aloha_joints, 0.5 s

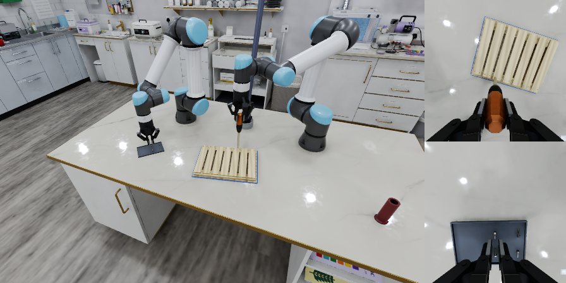R joints -26 -1 140 139 90 -68, 431 -451 50, 0 0 -100, -68 74 0, 10. L joints 42 -7 113 107 91 -108, 286 36 234, 1 0 -100, 50 -87 0, 29. Camera 1223 292 805, -73 -32 -60, -39 92 -3
[0.741, -0.121, 1.980, 1.867, 1.586, -1.880, 0.34, -0.449, -0.021, 2.452, 2.429, 1.574, -1.193, 0.12]

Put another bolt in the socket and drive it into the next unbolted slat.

[0.742, -0.119, 1.993, 1.881, 1.586, -1.879, 0.12, -0.445, 0.032, 2.466, 2.492, 1.574, -1.208, 0.12]
